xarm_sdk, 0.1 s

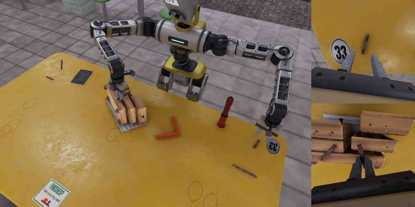R 455 -179 170, 1 0 -100, 31 95 0, 10. L 273 584 62, -1 0 -100, -26 -97 0, 42. Base. Camera 1108 380 1008, -61 -31 -73, -46 89 0
right.set_servo_cartesian([455.2, -178.5, 169.8, -179.9, 0.4, 162.2])
right.set_gripper_position(74)
left.set_servo_cartesian([273.2, 583.5, 61.7, -180.0, 0.4, -15.1])
left.set_gripper_position(325)
base.move(0.0, 0.0, 0.0)

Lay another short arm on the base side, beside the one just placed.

right.set_servo_cartesian([455.2, -178.5, 167.8, -179.9, 0.4, 162.2])
right.set_gripper_position(0)
left.set_servo_cartesian([272.7, 583.3, 58.2, -180.0, 0.4, -15.1])
